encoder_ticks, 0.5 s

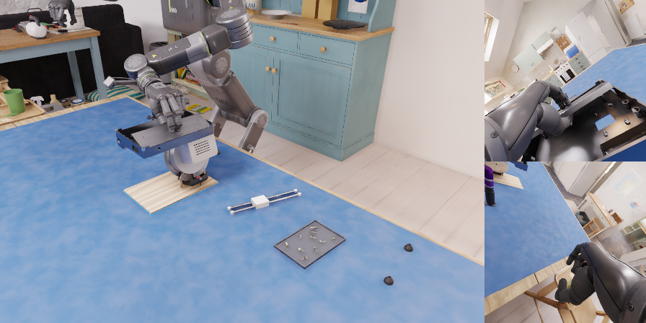R joints 52 78 -35 121 89 -71 4, 400 -304 324, 0 0 -100, 82 57 0, 19, tips 17 23 106, 17 71 108, 6 44 75, -10 41 66, -22 39 60. L joints 74 52 -94 79 20 -102 117, 522 540 195, 8 53 -84, -7 -84 -54, 16, tips 16 -34 122, 23 -65 125, 6 -65 124, -10 -43 58, -22 -41 52. Torso joints 343. Base. Camera 1047 1339 621, -61 -62 -49, -71 70 0
2634,2933,1648,3420,3057,1241,2094,19,17,23,106,17,71,108,6,44,75,-10,41,66,-22,39,60,2891,2640,984,2945,2276,882,3383,16,16,-34,122,23,-65,125,6,-65,124,-10,-43,58,-22,-41,52,343,0,0,2048

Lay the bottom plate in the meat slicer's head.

2634,2933,1647,3421,3057,1240,2094,19,17,24,107,17,71,108,6,44,75,-10,41,66,-21,39,60,2891,2640,984,2944,2277,883,3383,0,16,-40,122,22,-57,124,6,-60,123,-10,-43,56,-21,-42,51,343,0,0,2048
